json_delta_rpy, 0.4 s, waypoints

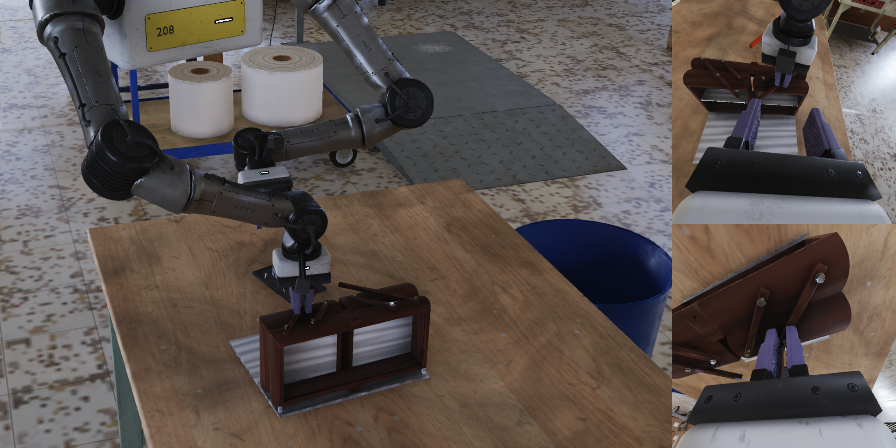R 458 -10 179, 0 0 -100, -38 -92 0, 10. L 300 36 274, 90 -25 -36, -27 -96 -1, 54. Base. Camera 1778 -906 1174, -71 52 -46, 58 81 2

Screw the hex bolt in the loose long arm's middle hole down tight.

{"right": {"position": {"x": 0.2, "y": 0.0, "z": 0.6}, "rotation": {"roll": -0.1, "pitch": -0.1, "yaw": 54.9}, "grip": 0.11}, "left": {"position": {"x": 0.5, "y": -0.1, "z": 0.3}}, "base": {"forward": 0.1, "left": 0.2, "turn_left": 0.0}}
